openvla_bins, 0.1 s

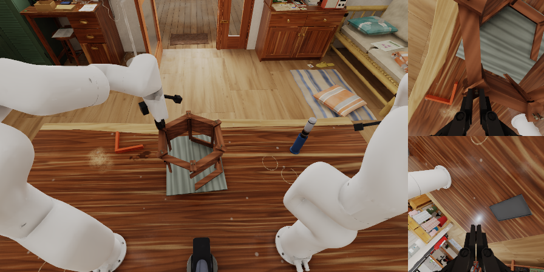R 588 79 668, -20 91 37, 68 -15 72, 2. L -181 -55 813, 0 64 77, 53 65 -54, 11. Camera 804, 0 -64 -77

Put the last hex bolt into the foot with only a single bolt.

116 121 126 118 137 135 0 128 127 126 128 128 128 32
